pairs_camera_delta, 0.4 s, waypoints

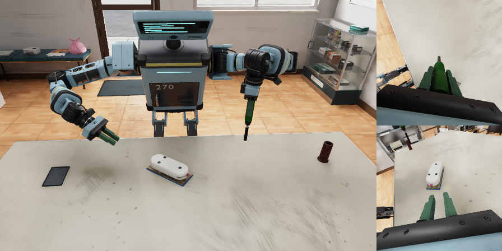R -314 63 1115, 83 56 6, -29 51 -81, 21. L 246 -58 1047, 0 85 53, -33 50 -80, 30. Camera 785, 0 -84 -54

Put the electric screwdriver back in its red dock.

R: position x=+0 y=+0 z=+0 rotation rx=+0.0 ry=-0.2 rz=+0.0 | L: position x=+153 y=-5 z=+11 rotation rx=+0.2 ry=-18.1 rz=-11.6 grip=-30
